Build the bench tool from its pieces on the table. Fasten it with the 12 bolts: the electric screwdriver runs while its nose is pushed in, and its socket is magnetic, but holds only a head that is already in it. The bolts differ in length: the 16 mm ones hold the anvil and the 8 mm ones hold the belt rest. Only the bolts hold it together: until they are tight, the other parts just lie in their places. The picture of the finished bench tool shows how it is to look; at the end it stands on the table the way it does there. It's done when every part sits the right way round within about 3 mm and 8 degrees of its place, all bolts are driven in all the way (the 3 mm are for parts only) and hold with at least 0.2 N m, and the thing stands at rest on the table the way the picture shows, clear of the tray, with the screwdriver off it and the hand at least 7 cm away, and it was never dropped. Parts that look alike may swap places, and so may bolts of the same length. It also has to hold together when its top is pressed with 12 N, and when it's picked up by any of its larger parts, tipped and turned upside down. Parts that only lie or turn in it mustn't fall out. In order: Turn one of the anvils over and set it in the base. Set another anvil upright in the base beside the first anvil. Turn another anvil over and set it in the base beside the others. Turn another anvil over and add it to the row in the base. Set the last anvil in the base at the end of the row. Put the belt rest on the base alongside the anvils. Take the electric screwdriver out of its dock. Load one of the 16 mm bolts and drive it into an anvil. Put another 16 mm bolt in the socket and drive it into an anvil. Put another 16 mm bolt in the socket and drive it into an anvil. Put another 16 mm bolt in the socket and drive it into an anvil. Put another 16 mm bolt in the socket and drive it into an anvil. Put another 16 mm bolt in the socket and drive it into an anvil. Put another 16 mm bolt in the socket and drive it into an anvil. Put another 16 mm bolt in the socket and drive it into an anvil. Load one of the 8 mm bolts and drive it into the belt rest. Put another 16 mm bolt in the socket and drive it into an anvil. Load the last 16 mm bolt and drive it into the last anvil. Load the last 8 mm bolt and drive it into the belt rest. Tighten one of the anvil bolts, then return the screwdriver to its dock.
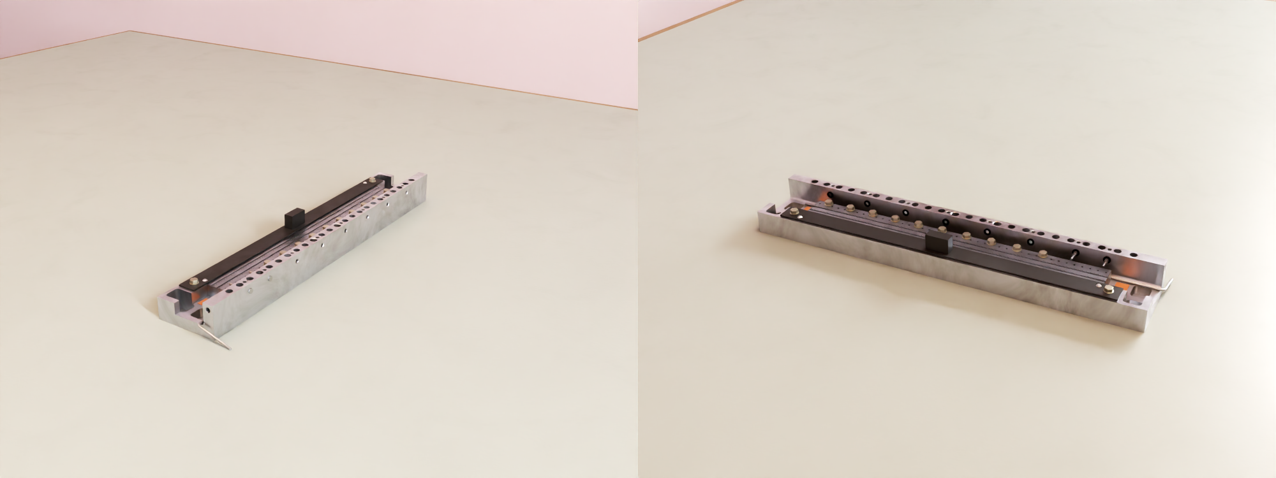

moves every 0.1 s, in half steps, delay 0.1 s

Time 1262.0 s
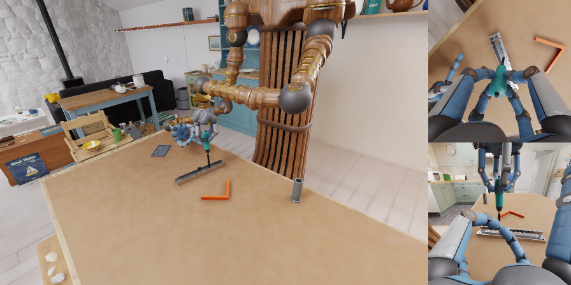C529 R458641521563500422445571456005t500488663i646500658m500512663r354500658e513623603 L481625493496599510582509443029t500523677i525500679m502475679r476499675e566555422

L502490500t504469479
L502492502t504469479
Lt504469479m500543469
Lt504469479
Lt504469479
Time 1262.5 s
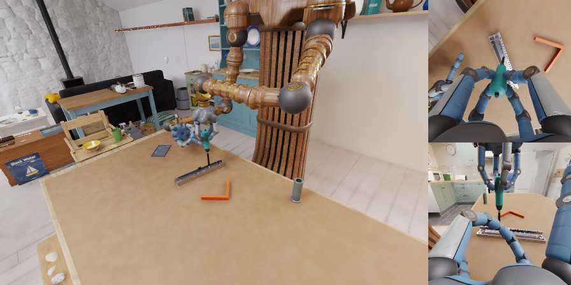C529 R458641521563500422445571456005t500488663i646500658m500512663r354500658e513623603 L481623493496599510582509443029t500523677i525500679m502475679r476499675e566555422

L504498501t504469479
L504500501t504469479
L504502499t504469479
L504502499t504469479
Lt504469479i456501468
Lt504469479
